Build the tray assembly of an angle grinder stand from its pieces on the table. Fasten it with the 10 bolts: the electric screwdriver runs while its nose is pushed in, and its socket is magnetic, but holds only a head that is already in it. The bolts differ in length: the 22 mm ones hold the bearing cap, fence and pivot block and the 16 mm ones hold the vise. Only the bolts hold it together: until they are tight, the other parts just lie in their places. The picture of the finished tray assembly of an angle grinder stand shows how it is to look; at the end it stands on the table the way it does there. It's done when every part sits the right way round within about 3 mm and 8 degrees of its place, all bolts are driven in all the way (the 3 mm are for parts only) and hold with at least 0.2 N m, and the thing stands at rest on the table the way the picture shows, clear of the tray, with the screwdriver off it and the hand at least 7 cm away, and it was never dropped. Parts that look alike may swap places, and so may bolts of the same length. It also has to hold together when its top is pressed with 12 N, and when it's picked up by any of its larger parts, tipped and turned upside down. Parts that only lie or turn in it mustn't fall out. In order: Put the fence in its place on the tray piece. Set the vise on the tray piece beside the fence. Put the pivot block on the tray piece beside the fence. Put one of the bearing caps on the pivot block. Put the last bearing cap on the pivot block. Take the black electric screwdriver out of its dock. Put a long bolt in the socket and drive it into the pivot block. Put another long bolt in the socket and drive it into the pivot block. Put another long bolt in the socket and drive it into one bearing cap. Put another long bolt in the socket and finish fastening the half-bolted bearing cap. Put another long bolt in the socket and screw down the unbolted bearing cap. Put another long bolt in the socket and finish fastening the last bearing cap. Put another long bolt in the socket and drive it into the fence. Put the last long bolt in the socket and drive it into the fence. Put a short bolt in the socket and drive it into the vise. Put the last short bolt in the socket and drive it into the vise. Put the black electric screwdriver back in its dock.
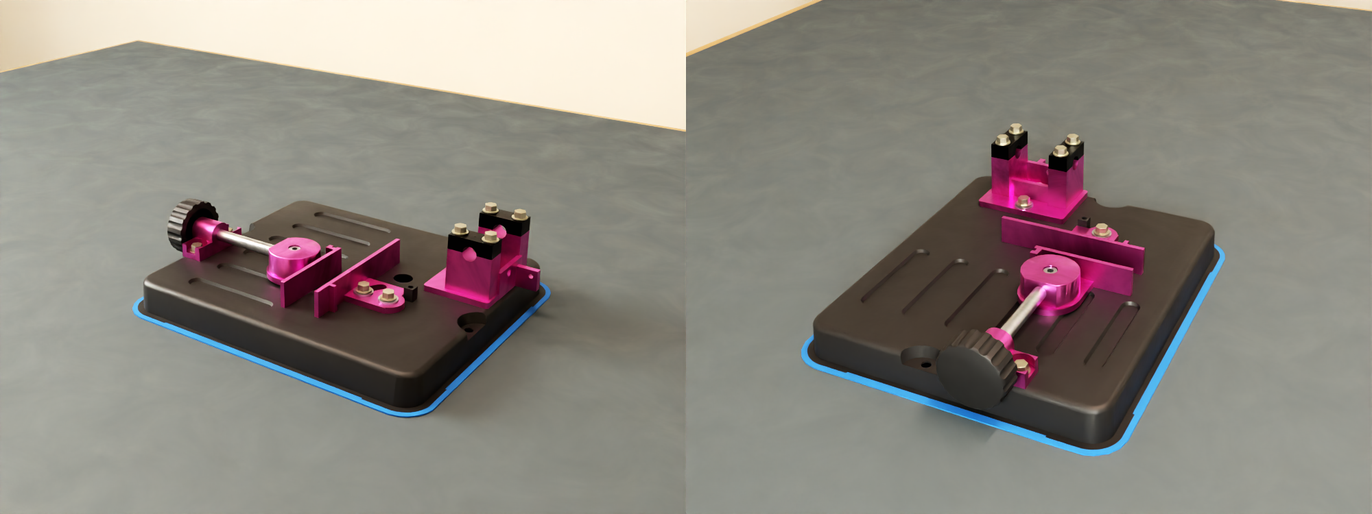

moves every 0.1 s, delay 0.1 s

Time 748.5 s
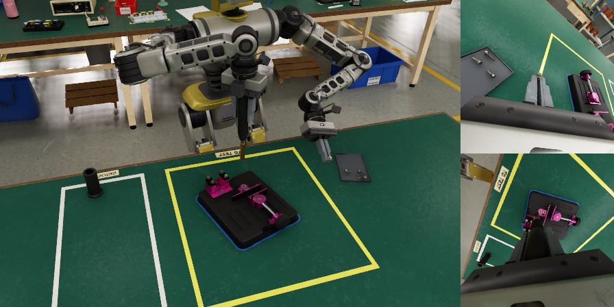C537 R515644484500600500588500452035e445605483 L576692496519545413409474467004e618655592

R551495514 L487491501484507477500
R551496514 L488493501485506480500
R551495513 L490494501488504484500
R551495513 L493495501492503489500
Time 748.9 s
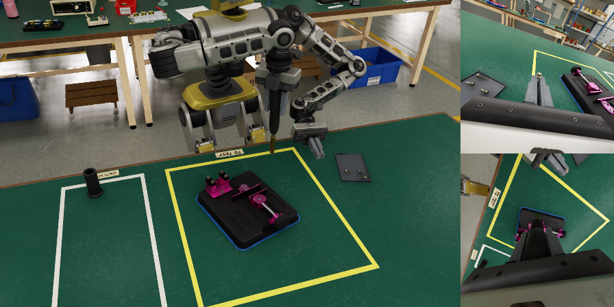C537 R537642489500600500588500452035e467602484 L571689497520519404402496479004e615661593

R551495513
R550496513 L500499500499500498500
R547498512
R541501511 L500500500500500500500
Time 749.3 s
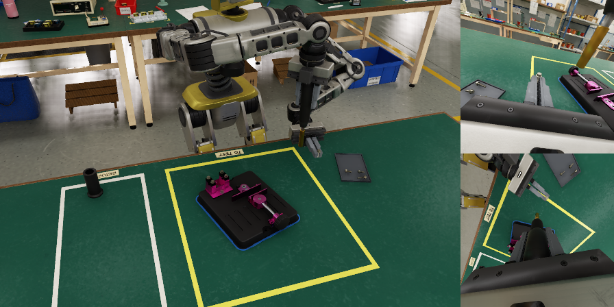C537 R559641495500600500588500452035e488600492 L570688497520515403402501480004e614661593

R531504508500500500500
R521507505
R511509502
R504507500
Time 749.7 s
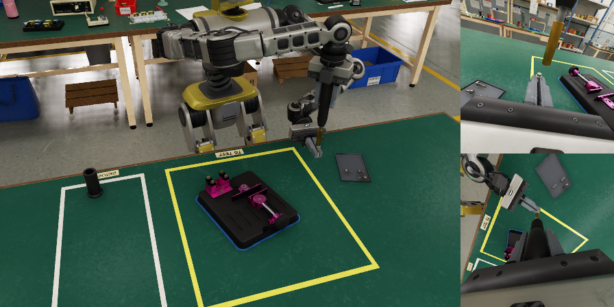C537 R569644497500600500588500452035e498602498 L570688497520515403402501480004e614661593

R500503499
hold
hold
R500499500
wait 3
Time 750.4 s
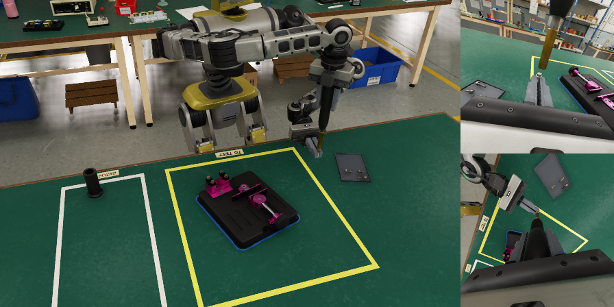C537 R569645497500600500588500452035e498602498 L570688497520515403402501480004e614661593

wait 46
R500500501
R500502501
R500504500
R500506500 L500499500
R501505501
